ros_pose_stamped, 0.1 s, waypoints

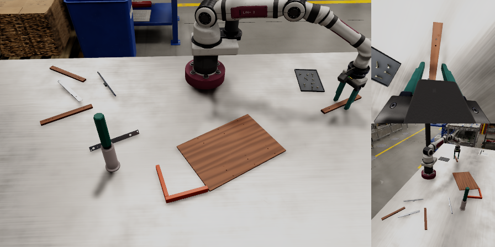R 196 521 772, 0 -1 -100, 91 43 0, 44. Camera 1082 -115 1591, -70 2 -72, 3 100 0
pose: {position: {x: 0.1958, y: 0.5207, z: 0.7722}, orientation: {x: 0.536, y: 0.844, z: -0.004, w: 0.001}}
gripper: {position: 0.0439}

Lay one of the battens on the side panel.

pose: {position: {x: 0.1960, y: 0.5208, z: 0.7727}, orientation: {x: 0.541, y: 0.841, z: -0.003, w: 0.002}}
gripper: {position: 0.0039}
